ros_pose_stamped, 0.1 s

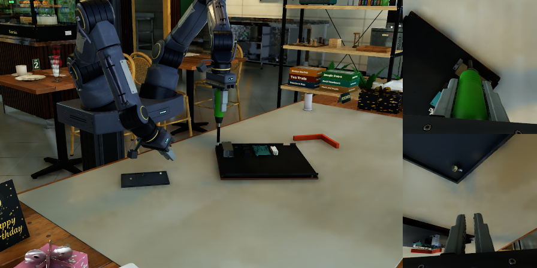R 429 -147 47, -1 66 -75, -99 -8 -6, 11. L 492 34 194, -1 -1 -100, -97 24 1, 31. Base. Camera 1395 -1073 546, -63 71 -30, 75 67 1
right_pose: {position: {x: 0.4292, y: -0.1466, z: 0.0466}, orientation: {x: -0.694, y: 0.626, z: 0.240, w: 0.261}}
right_gripper: {position: 0.0107}
left_pose: {position: {x: 0.4922, y: 0.0340, z: 0.1944}, orientation: {x: 0.616, y: -0.788, z: 0.001, w: 0.008}}
left_gripper: {position: 0.0312}
base: {forward: 0.0000, left: 0.0000, turn_left: 0.000}

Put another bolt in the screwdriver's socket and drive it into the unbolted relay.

right_pose: {position: {x: 0.4253, y: -0.1785, z: 0.0473}, orientation: {x: -0.733, y: 0.634, z: 0.165, w: 0.185}}
left_pose: {position: {x: 0.5153, y: 0.0761, z: 0.1937}, orientation: {x: 0.692, y: -0.722, z: 0.001, w: 0.004}}
left_gripper: {position: 0.0004}
base: {forward: -0.0001, left: -0.0002, turn_left: 0.000}
